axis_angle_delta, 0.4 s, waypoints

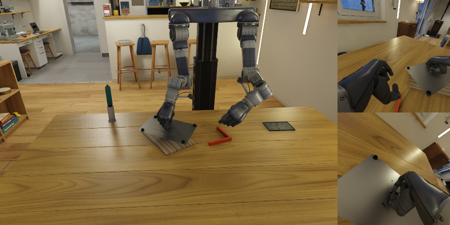R 521 -305 66, -7 -4 -100, 90 -44 -5, 0, tips 18 36 106, 19 54 109, 6 45 63, -10 43 56, -21 42 51. L 621 -60 156, -32 -59 -74, -85 53 -5, 14, tips 17 -26 106, 17 -67 107, 7 -44 74, -10 -40 66, -22 -39 59. Base. Camera 1568 -333 677, -90 3 -44, 4 100 -2

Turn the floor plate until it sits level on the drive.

right position: -1.0 -0.4 0.3; rotation: 0.49 -0.87 -0.09 3.7; thumb: 0.2 1.7 -1.1; index: 0.4 -1.8 -1.4; middle: 0.0 -0.1 0.1; ring: 0.0 0.0 0.0; little: 0.1 -0.1 0.1
left position: -0.1 0.0 0.0; rotation: 0.82 -0.41 0.39 0.6; gripper: 1.5; thumb: 0.0 -0.1 0.1; index: 0.0 0.0 0.0; middle: 0.0 0.0 -0.1; ring: 0.0 0.1 -0.1; little: 0.0 0.0 0.0
base: 0.0 0.0 0.0
